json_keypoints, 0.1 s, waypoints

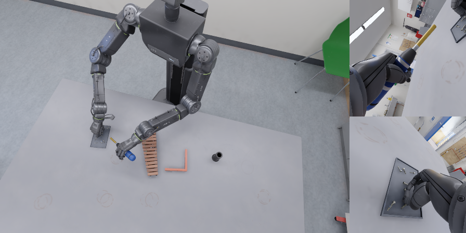R 603 -164 0, 0 0 -100, 99 12 0, 0, tips 15 34 89, 16 46 90, 5 37 54, -8 34 49, -18 34 44. L 648 74 123, 65 11 -76, -66 58 -48, 0, tips 14 -47 100, 18 -60 104, 4 -34 102, -10 -52 102, -23 -54 92. Base. Camera 698 381 1137, -36 -17 -92, -53 85 5
{"right": {"points": [602.6, -163.6, 119.9, 592.7, -165.0, -0.1, 612.6, -162.6, -0.1], "thumb": [15.2, 33.8, 89.2], "index": [15.8, 46.0, 90.2], "middle": [5.3, 36.9, 54.2], "ring": [-8.2, 34.3, 48.7], "little": [-17.7, 33.5, 44.3]}, "left": {"points": [570.9, 61.1, 213.2, 641.9, 80.1, 117.8, 655.0, 68.4, 127.3], "thumb": [14.4, -46.6, 99.6], "index": [18.2, -59.8, 104.4], "middle": [4.2, -34.0, 102.5], "ring": [-10.3, -52.0, 102.4], "little": [-23.3, -53.6, 91.8]}, "base": [0.0, 0.0, 0.000]}

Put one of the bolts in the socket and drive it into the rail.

{"right": {"points": [603.6, -164.1, 119.0, 592.7, -165.5, -0.9, 612.6, -163.2, -1.1], "thumb": [15.2, 32.8, 89.1], "index": [15.8, 45.8, 91.2], "middle": [5.3, 36.9, 56.8], "ring": [-8.2, 34.8, 50.7], "little": [-17.7, 33.9, 45.0]}, "left": {"points": [570.4, 60.4, 215.4, 641.1, 79.4, 119.9, 654.3, 67.7, 129.4], "thumb": [14.1, -56.5, 94.7], "index": [18.1, -57.7, 104.3], "middle": [4.3, -30.1, 100.3]}, "base": [0.1, -0.6, -0.001]}
